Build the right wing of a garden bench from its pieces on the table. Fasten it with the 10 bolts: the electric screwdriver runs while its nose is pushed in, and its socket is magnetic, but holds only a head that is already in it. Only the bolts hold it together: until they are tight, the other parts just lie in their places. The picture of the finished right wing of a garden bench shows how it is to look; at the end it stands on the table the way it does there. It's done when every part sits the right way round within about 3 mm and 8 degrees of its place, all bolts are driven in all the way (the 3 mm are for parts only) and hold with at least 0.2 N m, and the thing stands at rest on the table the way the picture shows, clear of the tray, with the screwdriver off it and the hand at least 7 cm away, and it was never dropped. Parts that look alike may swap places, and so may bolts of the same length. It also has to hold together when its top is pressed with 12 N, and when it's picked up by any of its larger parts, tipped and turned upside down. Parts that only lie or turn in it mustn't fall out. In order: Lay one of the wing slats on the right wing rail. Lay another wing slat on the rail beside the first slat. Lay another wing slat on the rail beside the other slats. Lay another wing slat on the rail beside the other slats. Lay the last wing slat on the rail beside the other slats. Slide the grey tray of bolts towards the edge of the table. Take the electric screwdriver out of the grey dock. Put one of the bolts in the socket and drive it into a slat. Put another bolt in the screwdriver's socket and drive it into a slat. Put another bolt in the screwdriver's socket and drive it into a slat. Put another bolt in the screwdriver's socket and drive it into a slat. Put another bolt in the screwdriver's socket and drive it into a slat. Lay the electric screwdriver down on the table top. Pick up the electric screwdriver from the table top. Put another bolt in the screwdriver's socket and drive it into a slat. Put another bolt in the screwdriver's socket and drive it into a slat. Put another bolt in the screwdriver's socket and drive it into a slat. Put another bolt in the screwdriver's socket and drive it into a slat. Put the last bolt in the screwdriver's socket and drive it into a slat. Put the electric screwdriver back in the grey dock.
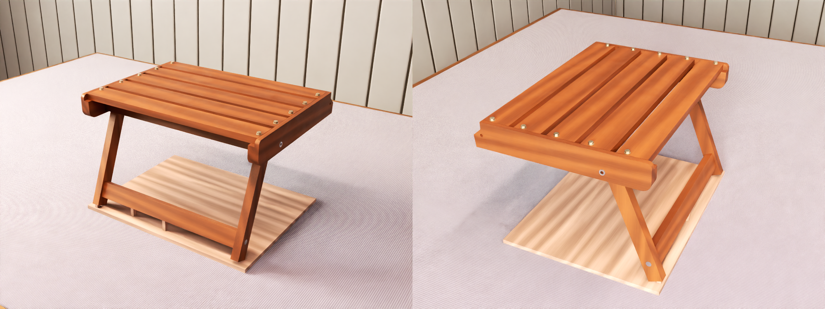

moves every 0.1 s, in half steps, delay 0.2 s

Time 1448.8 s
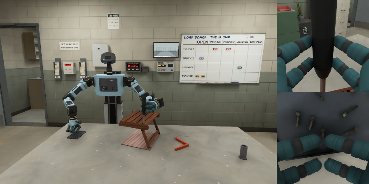C510 R358653585500600500463500407004t519490609i519510609m481510609r481490609e322590653 L510580526442501419419501558022t519520630i519481630m481481630r481520630e515585642

Li501536480m501537478r501463478
Li501536479m501537478r501463478
Lt499476490i501534480m501535479r501462477
Li501534481m501535479r501462476
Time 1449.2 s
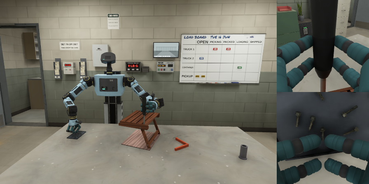C510 R359653585500600500463500407004t519490609i519510609m481510609r481490609e322590653 L510580526442501418418501558022t519521631i519482630m481482630r481521631e515585643

Lt500476489i501534481m501535479r501462476
Li501534481m501535479r501462477
Li501534481m501535479r501462477
Li501535480m501536479r501462477
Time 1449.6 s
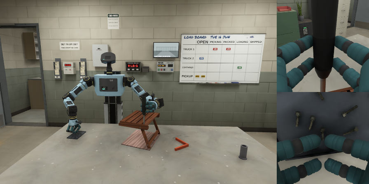C510 R358653585500600500463500407004t519490609i519510609m481510609r481490609e322590653 L510580526442501419419501558022t518520630i519482630m481482630r481520630e515585642

L499498503i501535480m501536479r501462477
L497458503i501535480m501536479r501462477
L497420503i501535480m501536479r501462477
L497416503i501535480m501536479r501463477
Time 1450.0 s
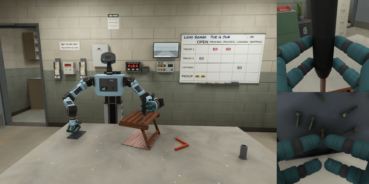C510 R359653585500600500463500407004t519490609i519510609m481510609r481490609e322590653 L510579526442502419419501558022t519520630i519482630m481482630r481520630e516585643

L497446508i501535480m501536479r501462477
Li501535480m501536479r501463477
Li501535480m501536479r501463477
Li501535480m501536479r501463477
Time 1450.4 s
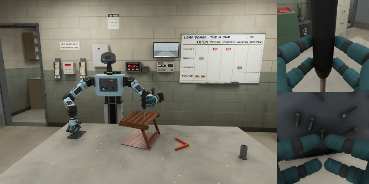C510 R359653585500600500463500407004t519490609i519510609m481510609r481490609e322590653 L510568526442502419419501558022t518520630i519482630m481482630r481520630e518582643

L499498503i501535480m501536479r501463477
Li501535480m501536479r501463478
Li501535480m501536479r501463478
Li501535480m501536479r501463477
Li501535480m501536479r501463477
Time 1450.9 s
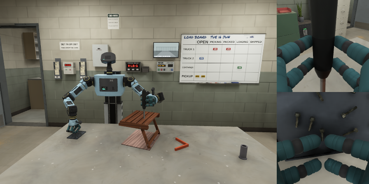C510 R359653585500600500463500407004t519490609i519510609m481510609r481490609e322590653 L510569526442502419419501558022t518520630i519481630m481481630r481520630e518582643

Li501535480m501536479r501463477
Li501535480m501536479r501463477
Li501535480m501536479r501463477
Li501535480m501536479r501463477
Li501535480m501536479r501463477
Li501535480m501536479r501463477
Li501535480m501536479r501463477
Li501535480m501536479r501463477
Li501535480m501536479r501463477
Li501535480m501536479r501463477
Li501535480m501536479r501463477
Li501535480m501536479r501463477
Li501535480m501536479r501463477
Li501535480m501536479r501463477
Li501535480m501536479r501463477
Li501535480m501536479r501463477
Li501535480m501536479r501463477
Li501535480m501536479r501463477
Li501535480m501536479r501463477
Li501535480m501536479r501463477
Li501535480m501536479r501463477
Li501535480m501536479r501463477
Li501535480m501536479r501463477
Li501535480m501536479r501463477
Li501535480m501536479r501463477
Li501535480m501536479r501463477
Li501535480m501536479r501463477
Li501535480m501536479r501463477
Li501535480m501536479r501463477
Li501535480m501536479r501463477
Li501535480m501536479r501463477
Li501535480m501536479r501463477
Li501535480m501536479r501463477
Li501535480m501536479r501463477
Li501535480m501536479r501463477
Li501535480m501536479r501463477
Li501535480m501536479r501463477
Li501535480m501536479r501463477
Li501535480m501536479r501463477
Li501535480m501536479r501463477
Li501535480m501536479r501463477
Li501535480m501536479r501463477
Li501535480m501536479r501463477
Li501535480m501536479r501463477
Li501535480m501536479r501463477
Li501535480m501536479r501463477
Li501535480m501536479r501463477
Li501535480m501536479r501463477
Li501535480m501536479r501463477
Li501535480m501536479r501463477
Li501535480m501536479r501463477
Li501535480m501536479r501463477
Li501535480m501536479r501462477
Li501535480r501462477
Lm501536480r501463477
Lm501536480r501463477
Li501535480m501536479r501463477
Li501535480m501536479r501463477
Li501535480m501536479r501463477
Li501535480m501536479r501463477
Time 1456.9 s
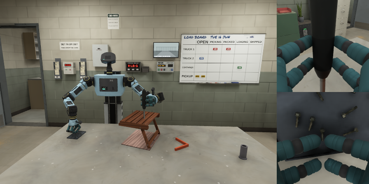C510 R359653585500600500463500407004t519490609i519510609m481510609r481490609e322590653 L510569526442502419419501558022t518520630i519481630m481481630r481520630e518582642

Li501535480m501536479r501463477
Li501535480m501536479r501463477
Li501535480m501536479r501463477
Li501535480m501536479r501463477
R499500503 Li501535480m501536479r501463477
R499504503 Li501535480m501536479r501463477
R499510503 Li501535480m501536479r501463477
R497514503500498500500 Li501535480m501536479r501463477
R497514503 Li501535480m501536479r501463477
R497512503 Li501535480m501536479r501463477
R500510504 Li501535480m501536479r501463477
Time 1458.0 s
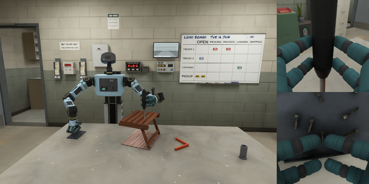C510 R359655585500600500464500407004t519490609i519510609m481510609r481490609e323590653 L510569526442502419419501558022t518520630i519481630m481481630r481520630e518582642

R499512503m500501501r500499501 Li501535480m501536479r501463477
R499512503 Li501535480m501536479r501463477
R499514503m500502502 Li501535480m501536479r501463477
R499514503m500503503r500498503 Li501535480m501536479r501463477
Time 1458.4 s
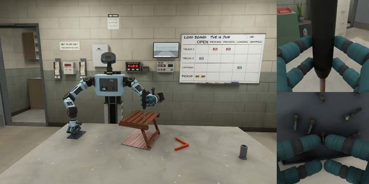C510 R359656585500600500464500407004t519490609i519510609m481509607r481491607e323591653 L510568526442501419419501558022t518520630i519481630m481481630r481520630e518582642

R499516503m500503504r500497504 Li501535480m501536479r501463477
R499516503 Li501535480m501536479r501463477
R498518501m500504506r500496506 Li501535480m501536479
Rt500505500i500495500m500499504r500501504 Li501535480m501536479
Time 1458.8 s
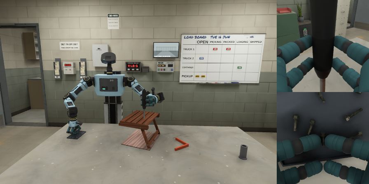C510 R359656585499600500464500407004t519490609i519510609m481509606r481492606e324591653 L510568526442501419419501558022t518520630i519481630m481481630r481520630e518582642

Rm500498503r500502503 Li501535480m501536479
Rt500505500i500495500 Li501535480m501536479
Rt500501500i500499500m500498503r500502503 Li501535480m501536479
R498516505t500499500i500501500 Li501535480m501536479
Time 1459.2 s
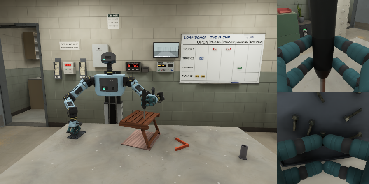C510 R359656585499600500464500407000t519494609i519506609m481506605r481494605e324591652 L510569526442501419419501558022t518520630i519481630m481481630r481520630e517582642

Li501535480m501536479
Li501535480m501536479
Li501535480m501536479
Rm500498504r500502504 Li501535480m501536479
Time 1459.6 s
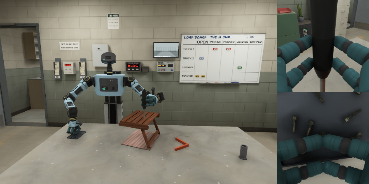C510 R359656585499600500464500407000t519494609i519507609m481506605r481494605e324591653 L510569526442501419419501558022t518520630i519481630m481481630r481520630e518582642

Rt500501499i500498499m500501502r500499502 Li501535480m501536479
Rt500502498i500496497m500499501r500500501 Li501535480m501536479
R497516503i500496498 Li501535480m501536479
R497512503t500502499 Li501535480m501536479
R497510503r500501502 Li501535480m501536479
R497506503 Li501535480m501536479
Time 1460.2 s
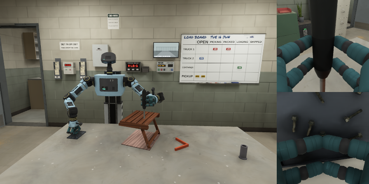C510 R359657585499600500464500407000t519495607i519505607m481506605r481494605e324591653 L510569526442501419419501558022t518520630i519481630m481481630r481520630e518582642

R497504503 Li501535480m501536479
R498502505 Li501535480m501536479
R498500505 Li501535480m501536479
R498498505t500502499i500497498r500502501 Li501535480m501536479
R497494503m500498500r500503500 Li501535480m501536479
